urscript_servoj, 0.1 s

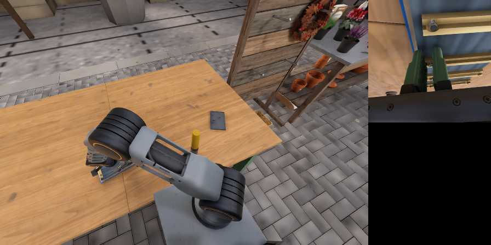R joints -48 53 95 -28 43 140, 409 301 38, 16 -31 -94, 93 37 4, 12. Torso joints 514. Base. Camera 9 138 774, 56 -23 -79, -38 -92 0
servoj([-0.8439, 0.9174, 1.6604, -0.4906, 0.7556, 2.4365])
rq_move(222)
set_torso([0.514])
set_base([0.000, 0.000, 0.0000])

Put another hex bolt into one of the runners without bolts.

servoj([-0.8381, 0.8998, 1.6688, -0.4805, 0.7629, 2.4241])
